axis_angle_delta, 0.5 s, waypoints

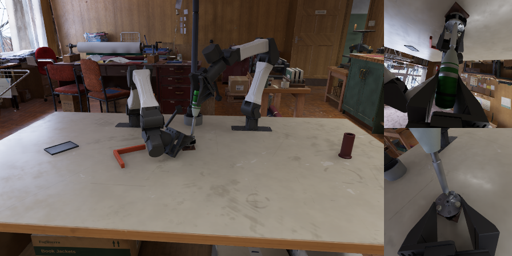R 323 -2 52, -57 62 -54, 73 68 0, 56. L 290 33 190, 55 -61 -57, 75 67 0, 36. Camera 1361 104 476, -94 -8 -35, -8 100 0

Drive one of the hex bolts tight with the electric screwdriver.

right position: 0.0 0.0 0.0; rotation: 0.86 0.08 0.51 0.8; gripper: 4.6
left position: 0.7 -0.7 0.1; rotation: 0.71 0.70 0.05 3.5; gripper: 2.6
